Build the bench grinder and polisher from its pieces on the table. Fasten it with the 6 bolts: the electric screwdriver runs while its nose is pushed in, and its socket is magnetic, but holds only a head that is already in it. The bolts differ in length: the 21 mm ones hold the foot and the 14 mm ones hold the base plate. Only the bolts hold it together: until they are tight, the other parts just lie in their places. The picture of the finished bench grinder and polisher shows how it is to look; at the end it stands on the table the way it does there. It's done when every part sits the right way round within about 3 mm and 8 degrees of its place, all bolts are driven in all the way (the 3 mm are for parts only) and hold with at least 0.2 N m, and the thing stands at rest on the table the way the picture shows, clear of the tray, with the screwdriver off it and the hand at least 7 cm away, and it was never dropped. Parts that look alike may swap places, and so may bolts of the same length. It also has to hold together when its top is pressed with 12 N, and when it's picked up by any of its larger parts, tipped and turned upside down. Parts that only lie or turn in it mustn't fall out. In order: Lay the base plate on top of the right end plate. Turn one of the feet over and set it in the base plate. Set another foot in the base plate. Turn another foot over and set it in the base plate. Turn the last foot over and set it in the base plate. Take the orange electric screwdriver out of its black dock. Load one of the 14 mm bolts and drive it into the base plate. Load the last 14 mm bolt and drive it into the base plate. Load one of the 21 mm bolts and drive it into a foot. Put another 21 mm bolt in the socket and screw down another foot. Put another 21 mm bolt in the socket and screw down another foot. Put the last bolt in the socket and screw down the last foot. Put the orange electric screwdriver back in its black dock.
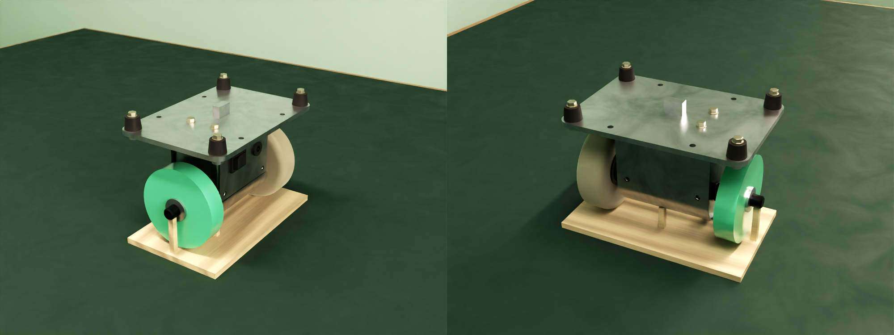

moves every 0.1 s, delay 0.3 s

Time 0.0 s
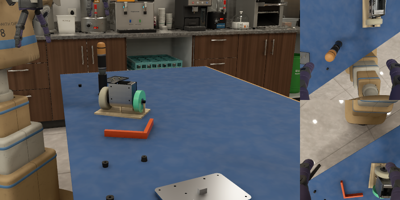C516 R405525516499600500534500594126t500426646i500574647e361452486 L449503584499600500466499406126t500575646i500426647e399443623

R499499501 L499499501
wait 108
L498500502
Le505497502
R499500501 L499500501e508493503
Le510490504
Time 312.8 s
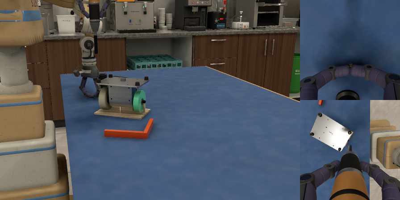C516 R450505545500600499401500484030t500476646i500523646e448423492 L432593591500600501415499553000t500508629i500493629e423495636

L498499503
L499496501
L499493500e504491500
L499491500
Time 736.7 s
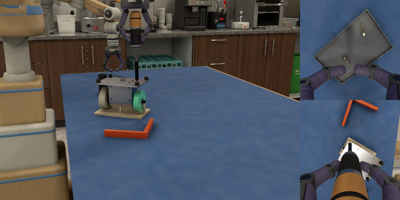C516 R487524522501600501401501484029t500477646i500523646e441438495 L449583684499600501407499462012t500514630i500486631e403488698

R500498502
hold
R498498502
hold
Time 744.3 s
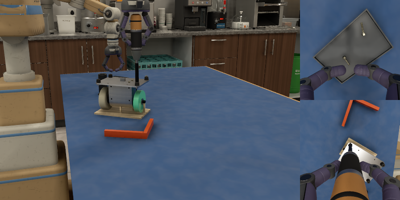C516 R487527522501600501401501484030t500477646i500523646e443446493 L449583684499600501407499462012t500514630i500486631e403487697

R498501500
hold
hold
hold
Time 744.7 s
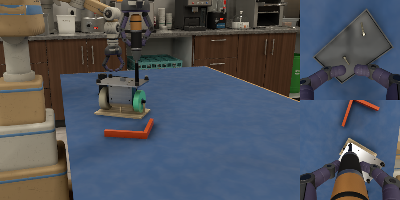C516 R487527522501600501401501484030t500477646i500523646e443446493 L449583684499600501407500462012t500514630i500486631e403487697

hold
hold
hold
hold
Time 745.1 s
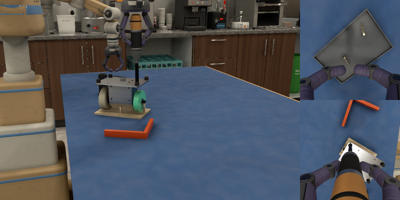C516 R487527522501600501401501484030t500477646i500523646e443446493 L449583684499600501407499462012t500514630i500486631e404487697

Re504512501
hold
hold
hold
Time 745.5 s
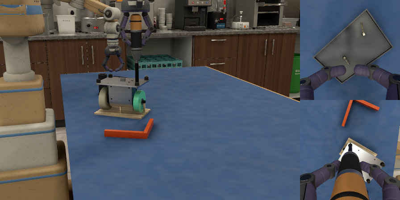C516 R487527522501600501401501484030t500477646i500523646e443446493 L449583684499600501407499462012t500514630i500486631e404487697

R498501501
hold
hold
hold
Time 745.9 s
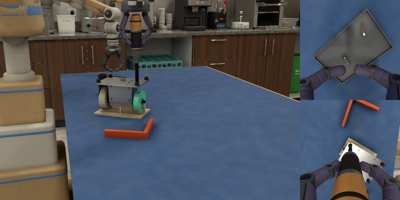C516 R487527522501600501401501484030t500477646i500523646e444449492 L449583684499600501407500462012t500514630i500486631e403488698

hold
hold
hold
hold
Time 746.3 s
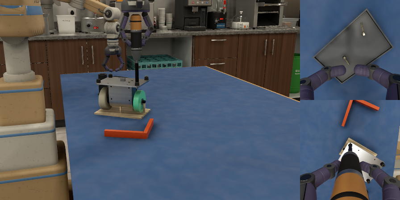C516 R487527523501600501401501484030t500477646i500523646e444449492 L449583684499600501407499462012t500514630i500486631e403488698

hold
hold
hold
hold
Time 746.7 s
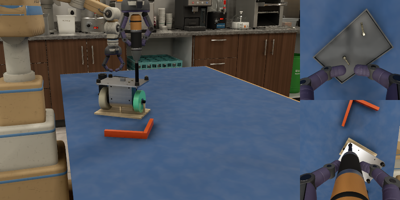C516 R487527523501600501401501484030t500477646i500523646e444449492 L449583684499600501407499462012t500514630i500486631e403488698

hold
hold
hold
hold
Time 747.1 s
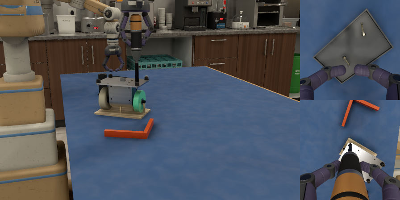C516 R487527523501600501401501484030t500477646i500523646e444449492 L449583684499600501407499462012t500514630i500486631e403488698

hold
hold
hold
hold
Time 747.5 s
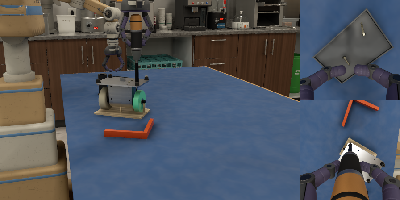C516 R487527523501600501401501484030t500477646i500523646e444449492 L449583684499600501407499462012t500514630i500486631e403488698

hold
hold
hold
hold
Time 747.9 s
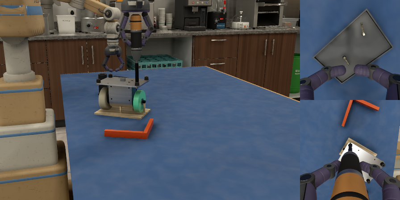C516 R487527523501600501401501484030t500477646i500523646e444449492 L449583684499600501407500462012t500514630i500486631e403488698

hold
hold
hold
hold
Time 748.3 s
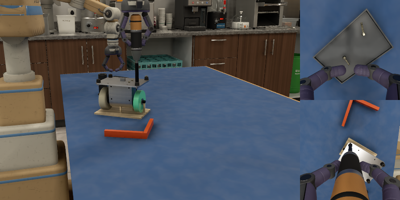C516 R487527523501600501401501484030t500477646i500523646e444449492 L449583684499600501407499462012t500514630i500486631e403488698

hold
hold
hold
hold
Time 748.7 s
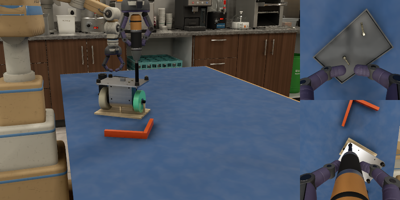C516 R487527523501600501401501484030t500477646i500523646e444449492 L449583684499600501407499462012t500514630i500486631e403488698

hold
hold
hold
hold
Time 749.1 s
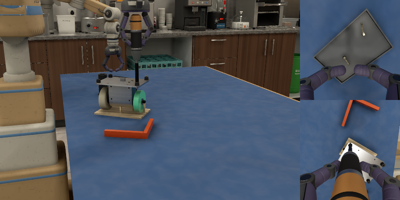C516 R487527523501600501401501484030t500477646i500523646e444449492 L449583684499600501407499462012t500514630i500486631e403488698

hold
hold
hold
hold
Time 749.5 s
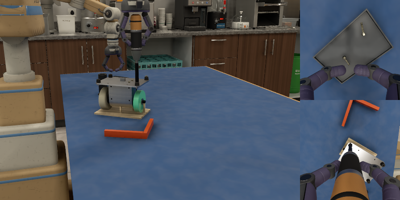C516 R487527523501600501401501484030t500477646i500523646e444449492 L449583684499600501407499462012t500514630i500486631e403488698

hold
hold
hold
hold
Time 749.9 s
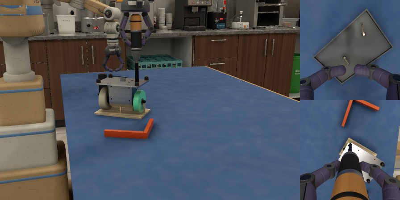C516 R487527523501600501401501484030t500477646i500523646e444449492 L449583684499600501407500462012t500514630i500486631e403488698

hold
hold
hold
hold
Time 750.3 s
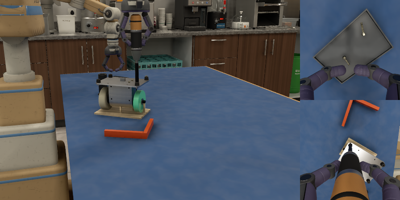C516 R487527523501600501401501484030t500477646i500523646e444449492 L449583684499600501407499462012t500514630i500486631e403488698

hold
hold
hold
hold
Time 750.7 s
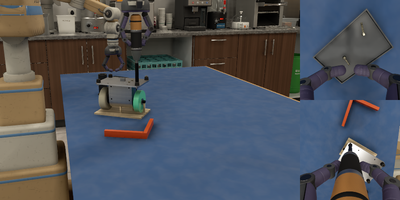C516 R487527523501600501401501484030t500477646i500523646e444449492 L449583684499600501407499462012t500514630i500486631e403488698

hold
hold
hold
hold
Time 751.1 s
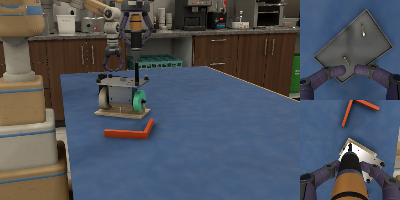C516 R487527523501600501401501484030t500477646i500523646e444449492 L449583684499600501407500462012t500514630i500486631e403488698

hold
hold
hold
hold
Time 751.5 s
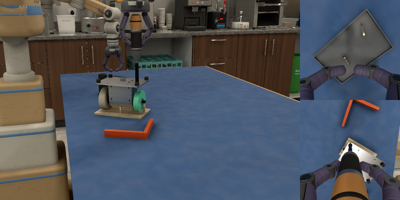C516 R487527523501600501401501484030t500477646i500523646e444449492 L449583684499600501407500462012t500514630i500486631e403488698

hold
hold
hold
hold
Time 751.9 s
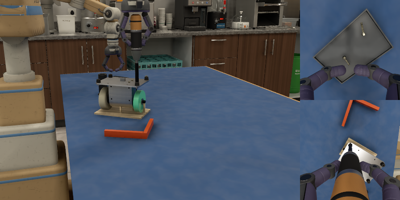C516 R487527523501600501401501484030t500477646i500523646e444449492 L449583684499600501407499462012t500514630i500486631e403488698

hold
hold
hold
hold
